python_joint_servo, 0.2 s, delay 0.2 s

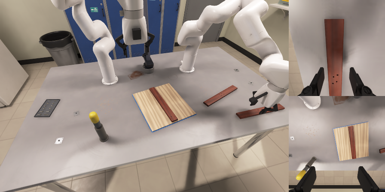R joints 58 -26 -20 118 -9 87 -140, 362 -148 364, 0 0 -100, 0 100 0, 89. L joints 10 37 -34 103 26 48 -126, 593 520 53, 0 0 -100, -100 -1 0, 58. Camera 940 -231 658, -69 14 -71, 22 98 -2
right.servo_j([1.015, -0.452, -0.357, 2.052, -0.155, 1.516, -2.442])
right.gripper.move(0.089)
left.servo_j([0.175, 0.637, -0.591, 1.806, 0.461, 0.842, -2.197])
left.gripper.move(0.058)

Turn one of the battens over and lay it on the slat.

right.servo_j([1.015, -0.451, -0.358, 2.051, -0.154, 1.517, -2.442])
left.servo_j([0.165, 0.655, -0.576, 1.807, 0.473, 0.818, -2.202])
